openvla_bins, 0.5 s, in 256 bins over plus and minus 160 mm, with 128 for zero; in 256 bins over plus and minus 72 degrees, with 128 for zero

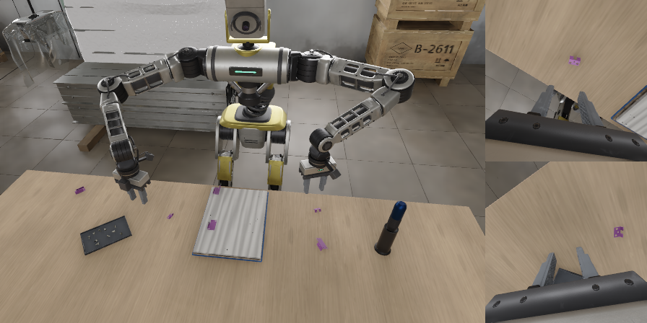R -364 129 1088, 3 77 63, 91 24 -33, 40. L 252 95 1098, 3 77 63, -97 16 -15, 47. Base. Camera 1590, -3 -77 -63

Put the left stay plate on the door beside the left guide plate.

142 132 125 128 128 128 89 130 137 121 128 128 128 108 128 128 128
